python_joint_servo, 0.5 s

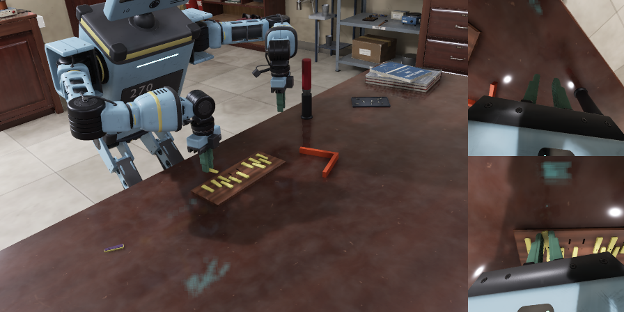R joints 115 26 -94 100 -96 85 61, 493 -88 55, -1 0 -100, -24 97 0, 12. L joints 114 67 -86 120 -93 89 -97, 441 318 103, 0 0 -100, -50 87 0, 26. Torso joints 358. Base. Camera 1441 -793 731, -66 57 -48, 68 72 -8
right.servo_j([2.003, 0.460, -1.638, 1.748, -1.674, 1.479, 1.056])
right.gripper.move(0.012)
left.servo_j([1.997, 1.164, -1.503, 2.092, -1.626, 1.562, -1.695])
left.gripper.move(0.026)
torso.move(0.358)
base.move(0.000, 0.000, 0.000)

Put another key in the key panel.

right.servo_j([1.971, 0.260, -1.626, 1.502, -1.690, 1.474, 1.218])
right.gripper.move(0.000)
